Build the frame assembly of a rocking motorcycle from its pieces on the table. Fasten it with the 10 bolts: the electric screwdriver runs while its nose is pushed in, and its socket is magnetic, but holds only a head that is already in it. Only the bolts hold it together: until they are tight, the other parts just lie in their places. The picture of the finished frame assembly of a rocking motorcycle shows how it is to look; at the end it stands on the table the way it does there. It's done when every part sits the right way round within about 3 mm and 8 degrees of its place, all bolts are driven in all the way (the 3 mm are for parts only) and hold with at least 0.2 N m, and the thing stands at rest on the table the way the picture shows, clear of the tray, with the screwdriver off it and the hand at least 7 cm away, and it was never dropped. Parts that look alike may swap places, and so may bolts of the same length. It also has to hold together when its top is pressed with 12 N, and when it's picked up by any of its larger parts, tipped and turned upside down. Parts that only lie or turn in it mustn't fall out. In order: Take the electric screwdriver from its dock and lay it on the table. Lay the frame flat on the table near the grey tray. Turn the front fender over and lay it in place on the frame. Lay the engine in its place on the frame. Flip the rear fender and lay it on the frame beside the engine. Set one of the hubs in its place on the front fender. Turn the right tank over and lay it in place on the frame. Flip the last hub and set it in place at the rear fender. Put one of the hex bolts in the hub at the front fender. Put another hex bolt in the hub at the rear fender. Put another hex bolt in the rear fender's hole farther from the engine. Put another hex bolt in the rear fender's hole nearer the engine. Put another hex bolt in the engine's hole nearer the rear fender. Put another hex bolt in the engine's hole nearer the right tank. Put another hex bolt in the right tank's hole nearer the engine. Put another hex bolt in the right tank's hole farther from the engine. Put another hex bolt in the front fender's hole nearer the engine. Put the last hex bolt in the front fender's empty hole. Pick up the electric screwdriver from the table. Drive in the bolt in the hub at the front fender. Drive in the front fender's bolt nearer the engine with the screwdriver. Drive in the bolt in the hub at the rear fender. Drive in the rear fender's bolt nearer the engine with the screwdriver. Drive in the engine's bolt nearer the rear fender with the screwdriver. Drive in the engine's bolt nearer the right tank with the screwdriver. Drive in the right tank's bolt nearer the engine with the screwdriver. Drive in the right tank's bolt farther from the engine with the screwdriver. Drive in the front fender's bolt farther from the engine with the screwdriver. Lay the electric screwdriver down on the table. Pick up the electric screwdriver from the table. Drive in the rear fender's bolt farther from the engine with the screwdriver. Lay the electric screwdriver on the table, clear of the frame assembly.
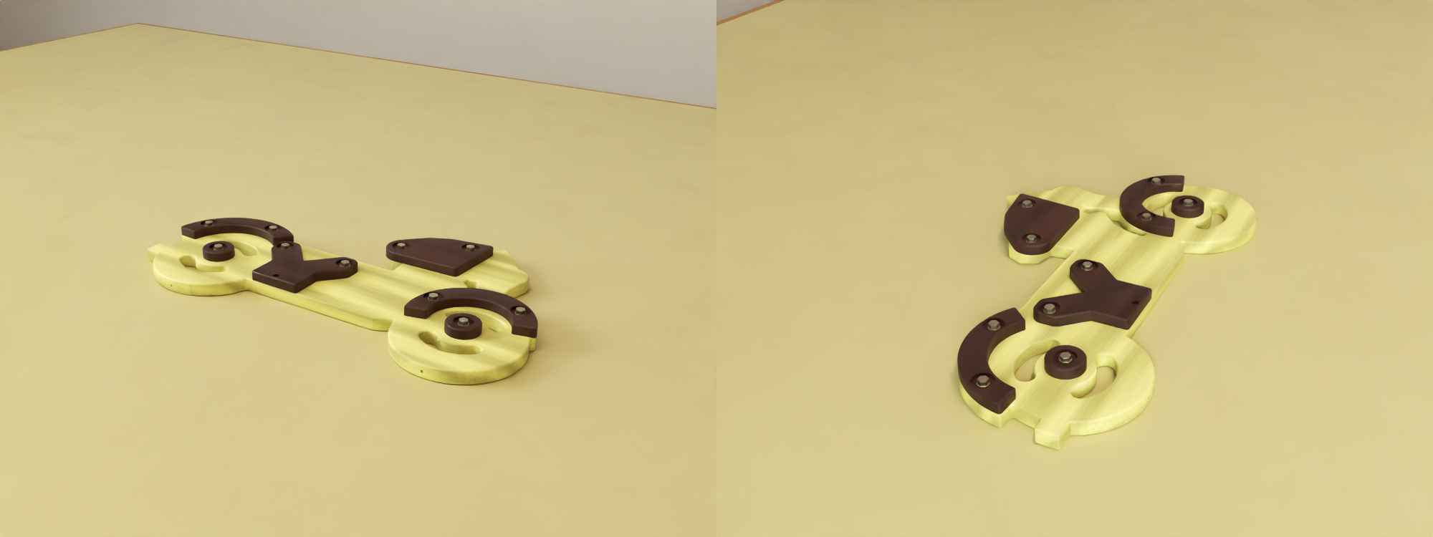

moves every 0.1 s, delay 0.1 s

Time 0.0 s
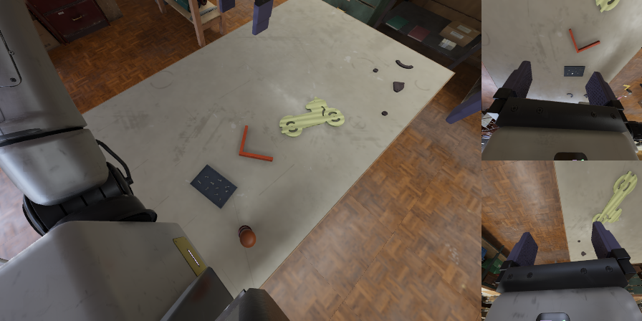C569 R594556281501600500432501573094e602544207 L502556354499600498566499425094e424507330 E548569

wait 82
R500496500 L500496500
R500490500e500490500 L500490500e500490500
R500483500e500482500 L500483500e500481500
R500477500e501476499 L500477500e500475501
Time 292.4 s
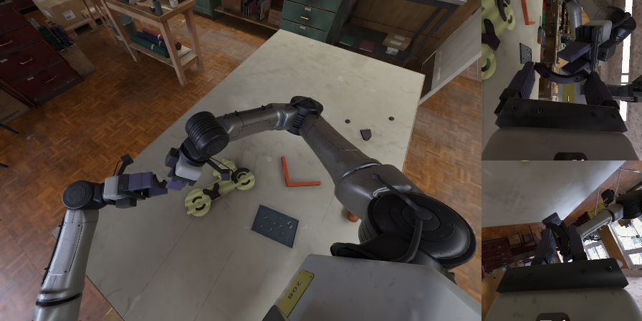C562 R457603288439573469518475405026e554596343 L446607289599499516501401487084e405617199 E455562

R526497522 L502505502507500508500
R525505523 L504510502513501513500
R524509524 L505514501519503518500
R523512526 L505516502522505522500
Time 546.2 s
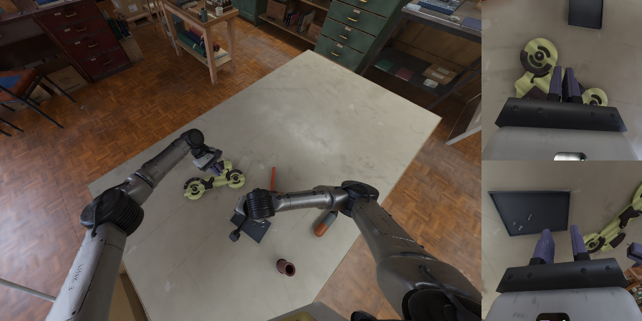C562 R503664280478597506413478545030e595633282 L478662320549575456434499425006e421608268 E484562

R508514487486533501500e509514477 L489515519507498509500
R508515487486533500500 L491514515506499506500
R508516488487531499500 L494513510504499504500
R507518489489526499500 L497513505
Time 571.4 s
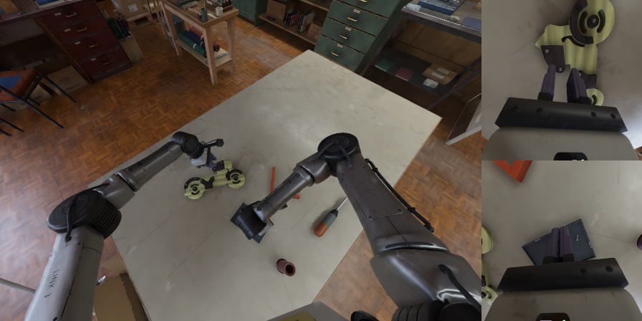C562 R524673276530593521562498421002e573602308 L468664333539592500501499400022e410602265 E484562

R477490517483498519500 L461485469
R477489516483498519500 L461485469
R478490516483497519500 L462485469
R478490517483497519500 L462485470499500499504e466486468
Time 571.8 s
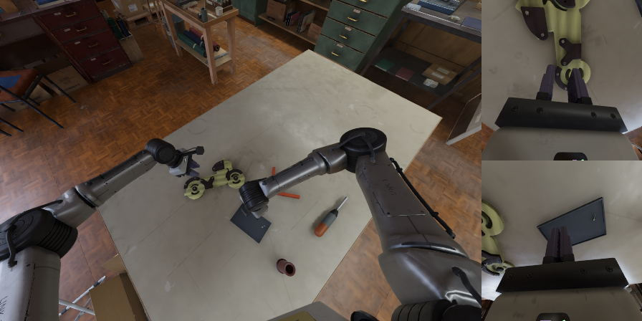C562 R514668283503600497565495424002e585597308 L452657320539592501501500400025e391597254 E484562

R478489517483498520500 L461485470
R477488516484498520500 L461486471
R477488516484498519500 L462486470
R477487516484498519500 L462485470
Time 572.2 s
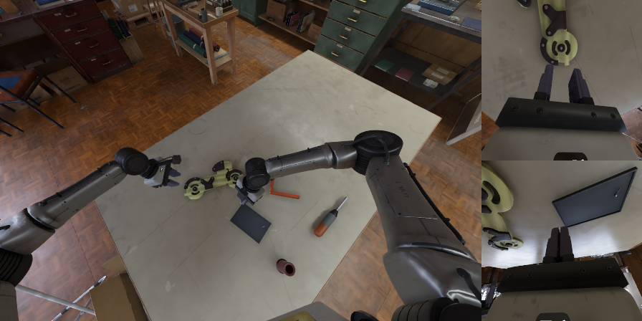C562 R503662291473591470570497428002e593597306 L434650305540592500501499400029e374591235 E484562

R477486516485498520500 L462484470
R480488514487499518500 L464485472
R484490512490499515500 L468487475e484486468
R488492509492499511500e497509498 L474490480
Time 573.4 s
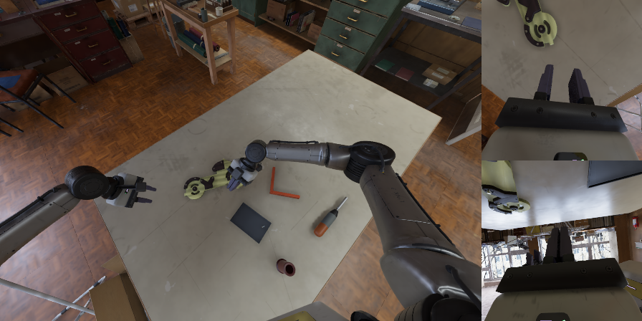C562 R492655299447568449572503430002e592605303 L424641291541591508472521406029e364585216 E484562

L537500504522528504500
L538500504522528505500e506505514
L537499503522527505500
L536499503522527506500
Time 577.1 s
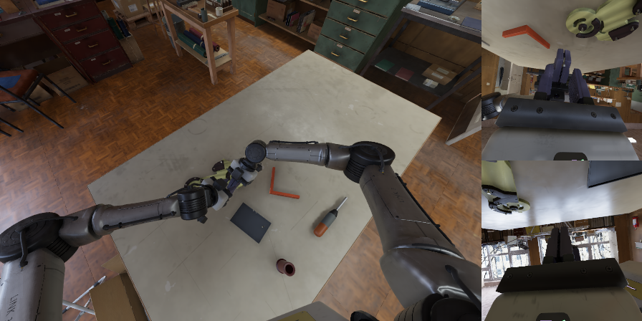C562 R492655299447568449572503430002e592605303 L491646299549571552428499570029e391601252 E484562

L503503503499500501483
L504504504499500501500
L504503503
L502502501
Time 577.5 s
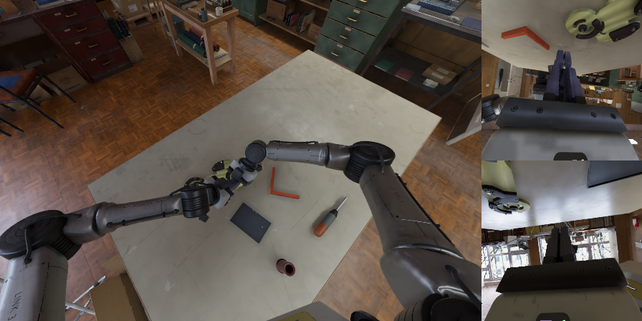C562 R492655299447568449572503430002e592605303 L492647300548572551428498570012e392601253 E484562

hold
hold
L500500501500500501488
hold
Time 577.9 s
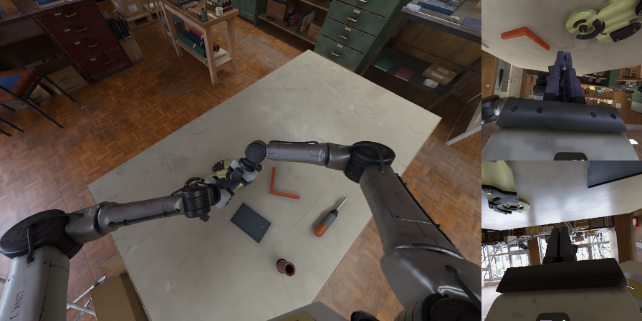C562 R492655299447568449572503430002e592605303 L492647300547572551428498570012e393601254 E484562

hold
hold
hold
hold
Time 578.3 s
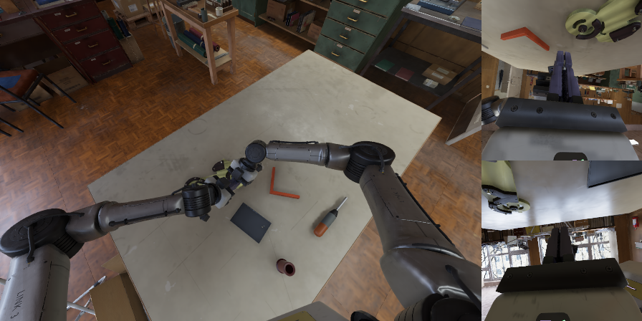C562 R492655299447568449572503430002e592605303 L492647301547572551428498570006e393601254 E484562

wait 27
R500500500500500500515
R500500500500500500508
hold
hold
hold
hold
R501500500
R504497503
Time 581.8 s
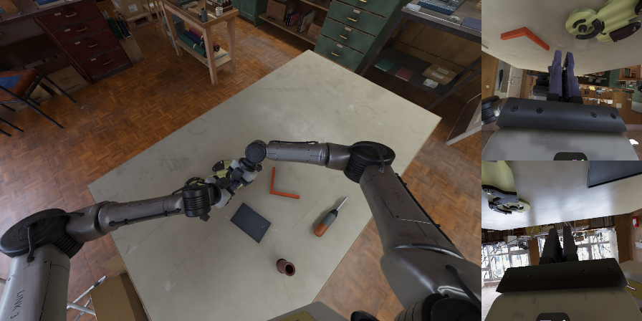C562 R492655299447568449572503430009e592605303 L492647301547572551428498570006e393601254 E484562

R508494507500500500503
R517491513 L500502503
R527489518500500500511 L499506507
R536488520 L499511512
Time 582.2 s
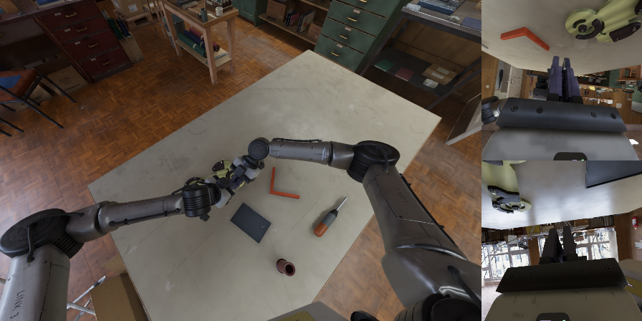C562 R496653301447568449572503430009e595604302 L492648301547572551428498570006e393601254 E484562

R542488519500500500511e530486492 L499514517500500499500
R544489517 L498518523
R544490517500500500503 L497521528
R545490517 L496524529
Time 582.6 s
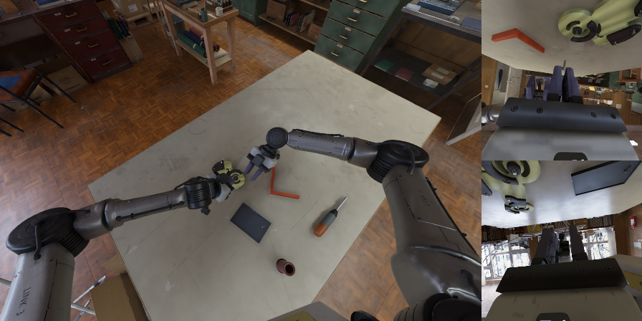C562 R512648309447568449571503430026e607599299 L491654308548572551428498570006e395603255 E484562

R545490518 L497524527
R544491518e523487490 L497523525501500499500
R543491517 L497521523
R539491515 L497519518
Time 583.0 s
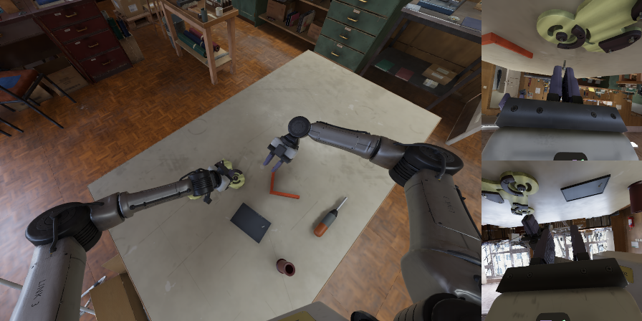C562 R534643318447568449571504430029e621592293 L490664321548571551428499570006e402605259 E484562

R533492513 L498515513
R524495509 L498514507
R514499504500500499500 L499512502
R502503497500499495500 L499510500
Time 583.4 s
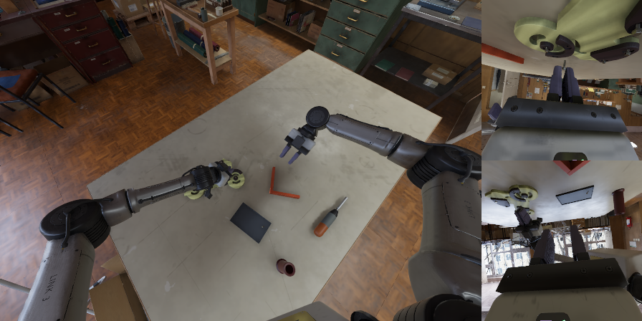C562 R546640322447568449571504430029e625590290 L489670326549571551429498570006e404605261 E484562

R493508490500499490500 L499507500
R484513481501498482500e487495511 L499503501
R479518473502498475500 L499501501
R478521467504499470500
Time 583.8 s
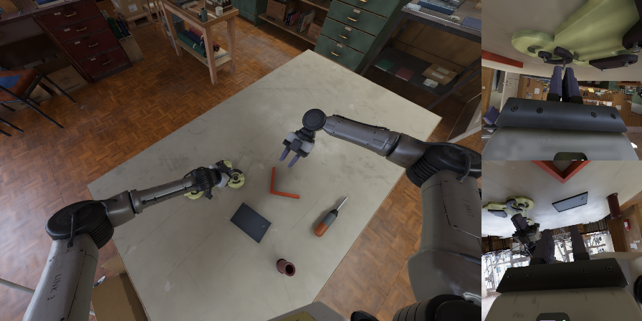C562 R544643318458575449572493431029e623590292 L489674326549571551428498570006e405607260 E484562

R480523463507500468500
R482522461511500468500
R483522459514500469500e459502522
R486522459517501470500
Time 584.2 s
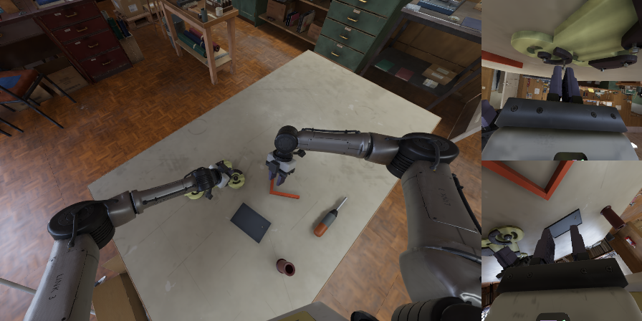C562 R536653303497590457564468430029e611590300 L489674326548571551428498570006e406608260 E484562

R488521459521502472500
R490520459525502474500
R492520460528501477500
R495521461530501481500e431517507
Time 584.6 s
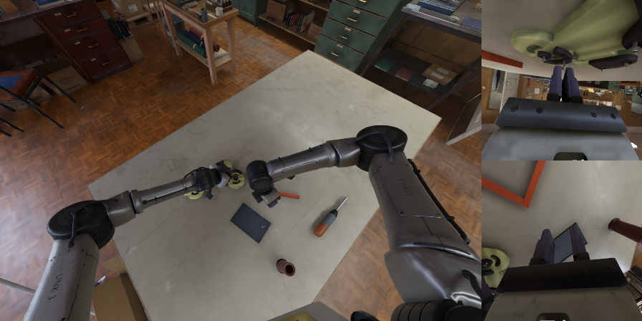C562 R531662286536592485548468418029e589594308 L489674326548571551428498570006e405607260 E484562

R497521464530500485500e428514502
R498521472526499490500e434511497
R499521481518500494500e452513493
R501520491509500497500
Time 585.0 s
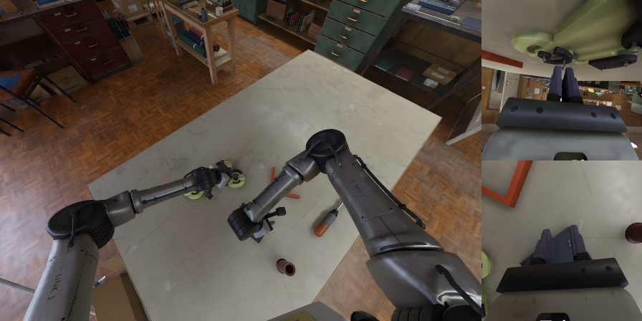C562 R529672271556580522544494410029e561601309 L489674326548571551428498570006e405607261 E484562

R502515497503500499500
R501508501
hold
hold
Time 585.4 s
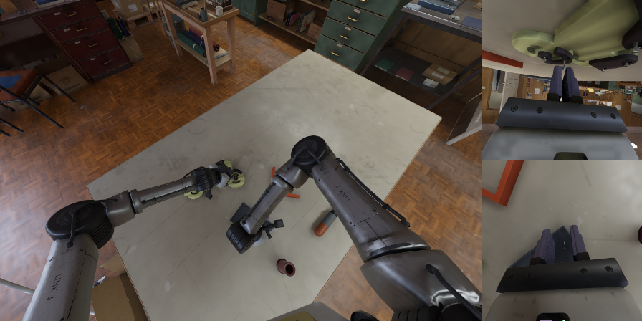C562 R530678269558576529544501410029e554604307 L489673326548571551428498570006e405607260 E484562

hold
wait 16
R500500500500500500480
L500502500
L500503500
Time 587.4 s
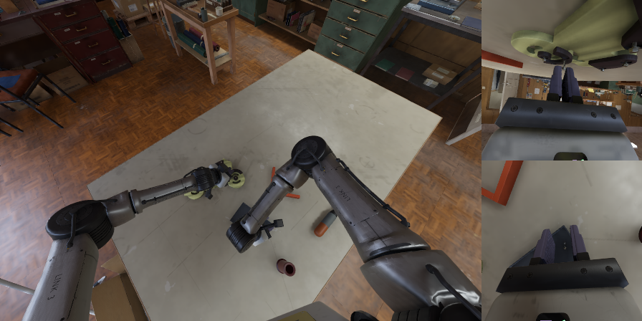C562 R529678269558576529544501410029e554604307 L489673326548571551428498570006e405607260 E484562

L500503500
L500503500
R500501499
R500503499 L500502499
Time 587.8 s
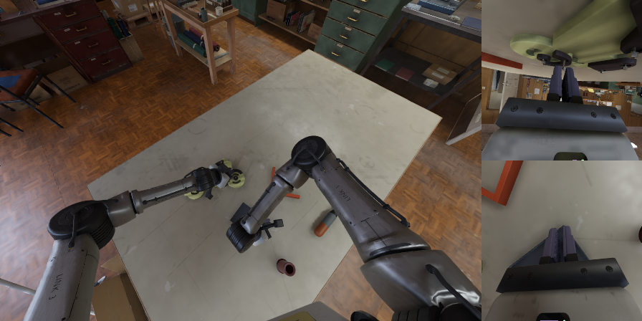C562 R529678269558576529544501410009e554604307 L489675326548571551428498570006e406608260 E484562

R499505500 L500502499
R499506500499500499500
R500505499 L500503499
R500504500
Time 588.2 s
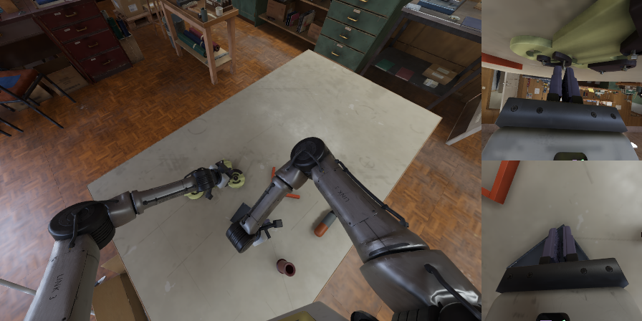C562 R529680269558576528544500410009e554606306 L489675326548571551428498570006e406608260 E484562

R500502500
hold
hold
hold
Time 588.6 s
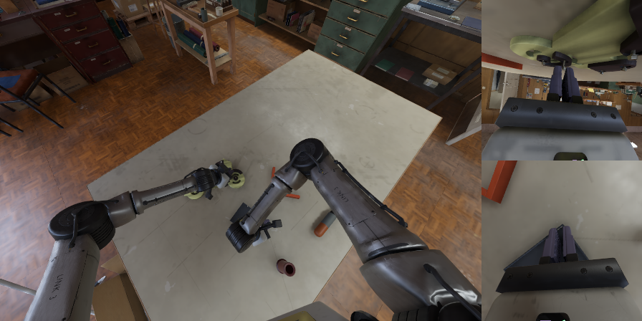C562 R529680269558576528544500410009e554606306 L489675326548571551428498570006e406608260 E484562

hold
hold
hold
hold
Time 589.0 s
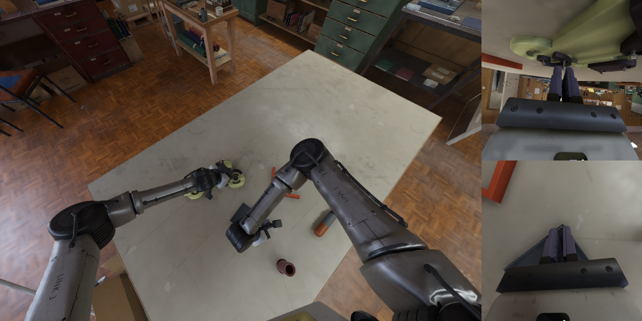C562 R529680269558576528544500410009e554606306 L489675326549571551428498570006e406608260 E484562

hold
hold
hold
hold
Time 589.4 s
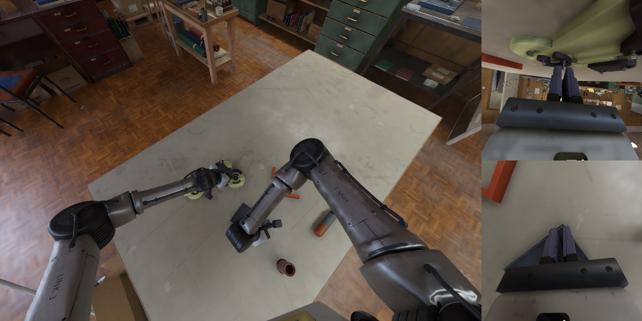C562 R529680269558576528544500410009e554606306 L489675326549571551428498570006e406608260 E484562

L500502498
hold
L501502498
hold
hold
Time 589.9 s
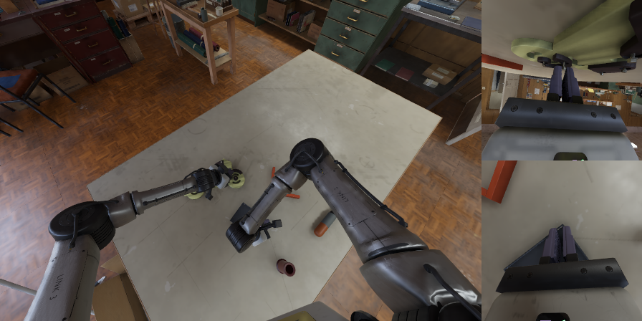C562 R529680269558576528544500410009e554606306 L489675326548571551428498570006e406608260 E484562

hold
L500501500
hold
hold
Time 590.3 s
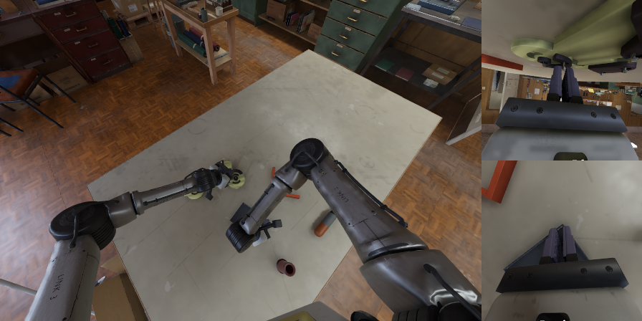C562 R529680269558576528544500410009e554606306 L489676326548571551428498570006e406608260 E484562

hold
hold
hold
R500501500500500501491
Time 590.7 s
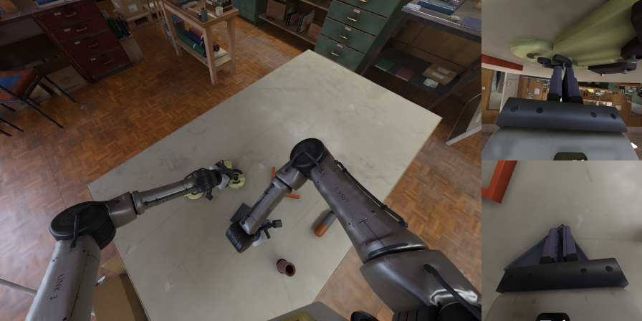C562 R529680269558576528544500410009e554606306 L489676326548571551428498570006e406608260 E484562

hold
L500501500
hold
hold
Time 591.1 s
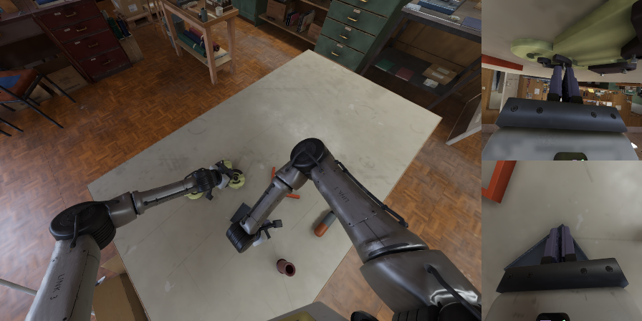C562 R529680269558577528544500410002e554606306 L489676326548571551428498570006e406608260 E484562

hold
hold
hold
L500501500
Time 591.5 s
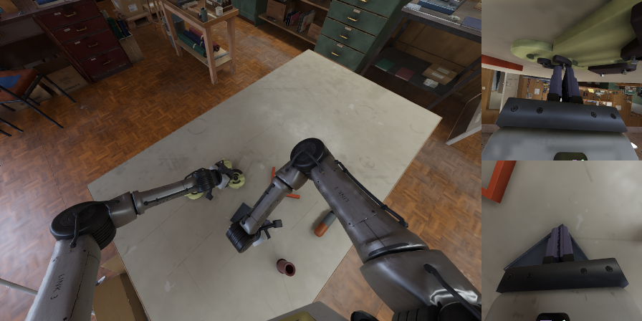C562 R529680269558577528544500410002e554606306 L489676326548571551428498570006e406609260 E484562

L500502500
L500502500
hold
hold
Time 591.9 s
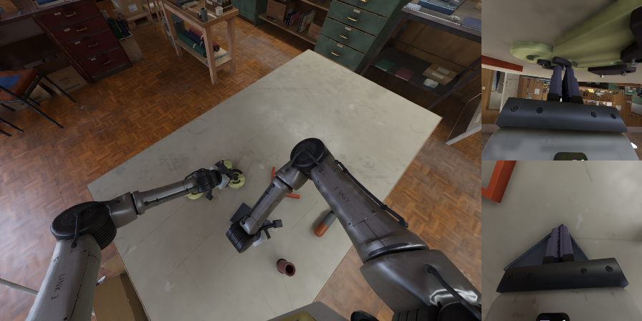C562 R529680269558577528544500410002e554606306 L489676326548571551428498570006e406609260 E484562

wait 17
L500501500500500500515
L500501500500500500507
hold
hold
R500499500 L501498500
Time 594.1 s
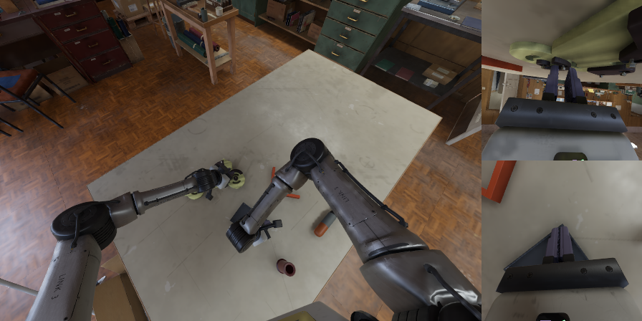C562 R529680269558577528544500410002e554606306 L489676326548571551428498570019e406609260 E484562

R500493501 L500493500
R498486502499500501500 L497485499498498499500
R493479506495499505500 L491476497495495498500
R486479511489498511500 L483474494490489496504
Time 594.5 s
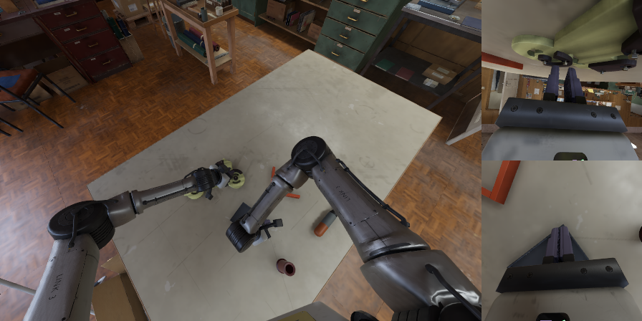C562 R529678269557577528544500410002e555604307 L489673326548571551428500569013e405607260 E484562

R478483519482497518500 L474480489484482493500
R472487523478495523500 L468487485480476492508
R470488525477494526500 L466489484479474492500
R469487526478493528500 L466489484479473493503
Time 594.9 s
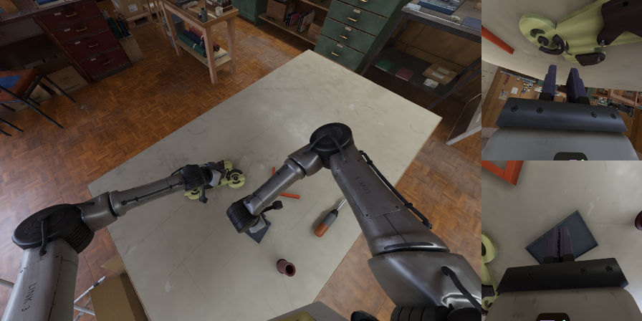C562 R520670276536593510549490413002e567594311 L479664321543578547414519547021e396602256 E484562

R468486528479493529500e540491497 L466489484480471494500
R468484527481493530500 L466490484482470495500
R467483526481494531500 L465490483483470496500
R469484525483494530500 L465490483483470496504
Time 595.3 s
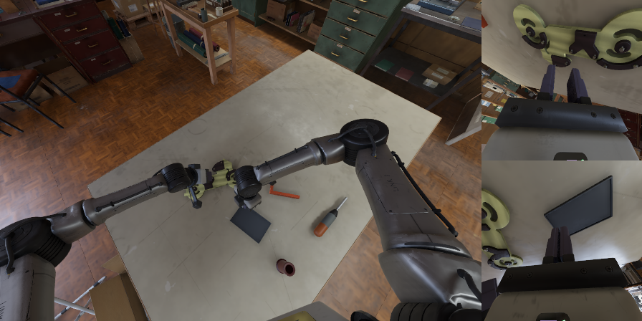C562 R507664287496598481563488423002e583591310 L464660314532586539406535500024e386600248 E484562

R471484525485495529500 L464489482484469497500
R477487521488497524500 L464490482485469497500
R485492513492498517500 L465489483485469497500
R492496507496499510500 L465488484485468498500
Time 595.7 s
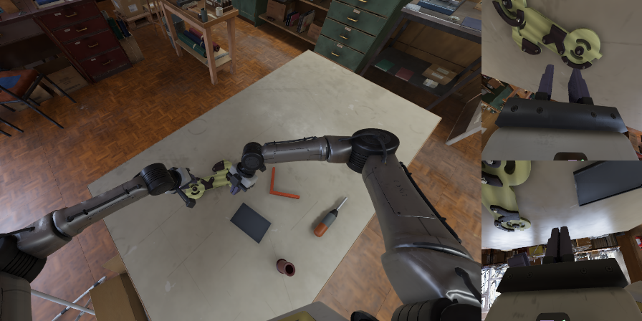C562 R495657297461583459571499430002e590597307 L449655307521593530420534451028e378597240 E484562

L465488484485468499500
R499500501 L465488484486468499505
R499500500500500500500 L464489484487468500500
L464489484488468502500
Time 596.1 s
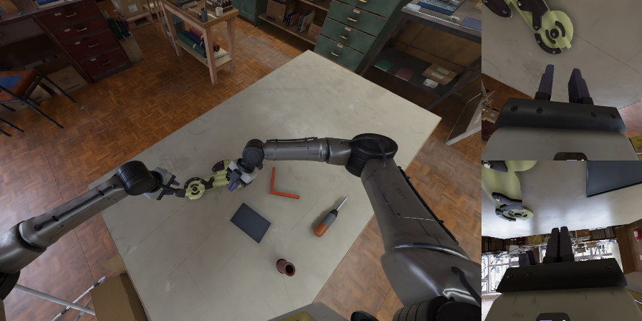C562 R492656299454578456572503430002e590600306 L434650300512598517453521414028e372593232 E484562

L464490484489467503500
L466490485491468504500
L468490486492470504497
L475491488493476504500
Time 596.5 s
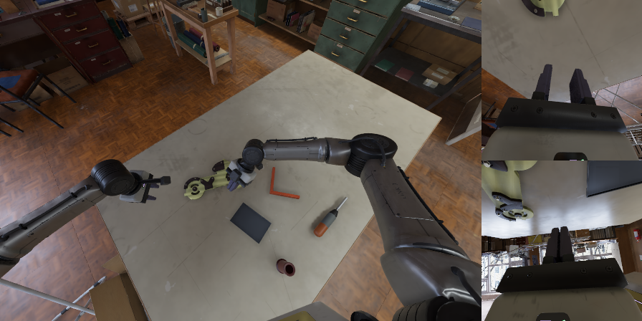C562 R492656299454577456572503430002e590600306 L419646294503600505499506400033e368589225 E484562

L483494492496484503500
L493497496498492502500
L502499498500501500500
L511500500503511498500
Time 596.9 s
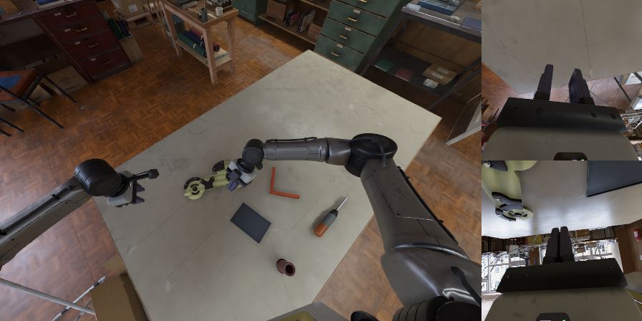C562 R492656299454577456572503430002e590600306 L411643290498600499525500403030e366587221 E484562

L520501501506520496500
L528500502508527495500
L533500503510531495500e502501505
L534499503511533496500
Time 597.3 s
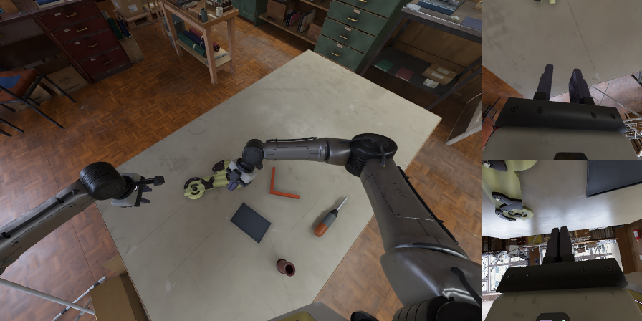C562 R492656299454578456572503430002e590600306 L419643290504600506499506400030e367588222 E484562

L534499503513533497500
L534500503514532498500
L534499503515532500500
L534498503516531501500
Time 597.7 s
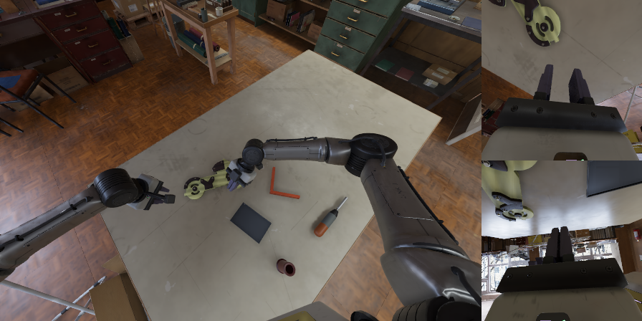C562 R492655299454578456572503430002e590599306 L434642291515597520454524415030e368589224 E484562

L534498503517531502500
L534499503518531502500
L534500503518530503500
L534500502518530503500
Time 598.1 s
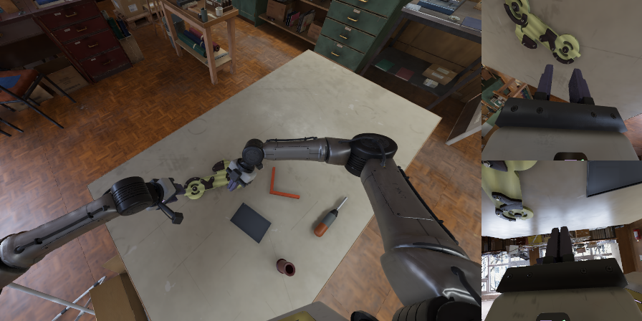C562 R492655299454578456572503430002e590599306 L448642292525591534421539453030e370592228 E484562

L534499503519529504500e508503513
L534499503520529504500
L535498503520529505500
L534498503521527506500
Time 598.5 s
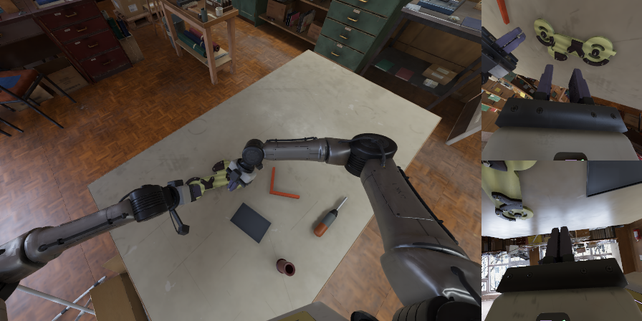C562 R492656299454577456572503430002e590600306 L463642293537581545409540503030e374594233 E484562

L533498503522526507500
L533500503523525508500
L533501503524523508500
L531502504522519508500
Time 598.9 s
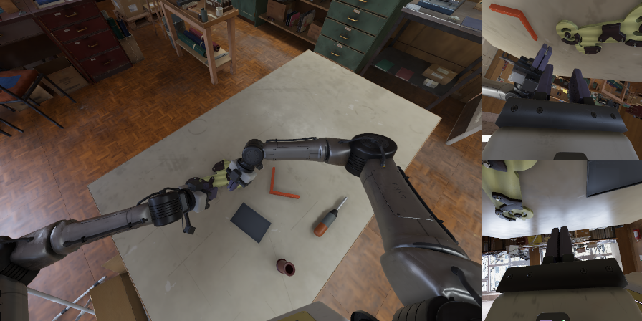C562 R492656299454578456572503430002e590600306 L479642295550569553418518554030e381599242 E484562

L527505506517514506500
L521507508510508504500
L513508508504503501500
L507507507501501500500
